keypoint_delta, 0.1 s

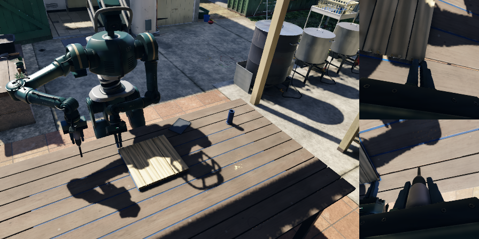R -456 909 970, 0 100 -1, -87 0 -49, 34. L -287 1067 1108, 19 85 -49, -87 -8 -48, 6. Base. Camera 1104, 4 61 79, 100 -6 0

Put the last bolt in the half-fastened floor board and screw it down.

R500499500491500496509500505 L499502500506500504496499499 B500500500
